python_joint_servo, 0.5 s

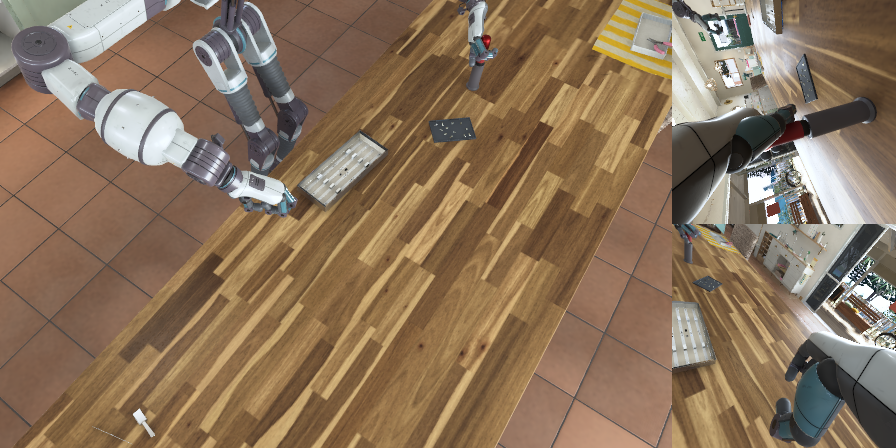R joints 70 96 -65 104 109 -44 -30, 558 -581 283, 0 0 -100, 86 51 0, 17, tips 25 32 133, 26 85 135, 9 55 93. L joints 56 74 -65 98 -8 11 1, 740 431 167, 91 7 -41, -7 100 3, 0, tips 84 -118 99, 32 -83 120, 7 -86 126. Torso joints 522. Base. Camera 1125 -1093 1469, -30 42 -86, 82 58 0
right.servo_j([1.228, 1.674, -1.136, 1.821, 1.897, -0.775, -0.532])
right.gripper.move(0.017)
right.move_thumb(0.025, 0.032, 0.133)
right.move_index(0.026, 0.085, 0.135)
right.move_middle(0.009, 0.055, 0.093)
left.servo_j([0.982, 1.292, -1.141, 1.704, -0.145, 0.190, 0.023])
left.gripper.move(0.000)
left.move_thumb(0.084, -0.118, 0.099)
left.move_index(0.032, -0.083, 0.120)
left.move_middle(0.007, -0.086, 0.126)
torso.move(0.522)
base.move(0.000, 0.000, 0.000)

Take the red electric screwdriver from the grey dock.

right.move_middle(0.009, 0.054, 0.093)
left.servo_j([0.997, 1.286, -1.155, 1.703, -0.154, 0.183, 0.034])
left.move_thumb(0.082, -0.119, 0.099)
left.move_index(0.032, -0.075, 0.112)
left.move_middle(0.007, -0.072, 0.112)
